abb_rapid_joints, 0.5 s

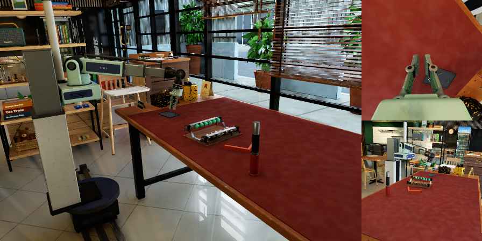R joints 28 82 109 109 -8 -98 -65, 571 -312 104, -31 0 -95, -58 80 19, 13. Torso joints 685. Base. Camera -262 -1909 593, 46 83 -31, 87 -50 -4
MoveAbsJ [28.0,82.0,108.9,108.6,-7.8,-98.4,-65.3], vmax, fine, tool0;
g_MoveTo 13.4;
Set_torso [685.0];
Set_base [0.0,0.0,0.0];

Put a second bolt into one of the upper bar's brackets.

MoveAbsJ [12.7,79.1,115.7,115.5,-13.5,-106.5,-36.2], vmax, fine, tool0;
Set_base [0.1,-0.1,0.0];
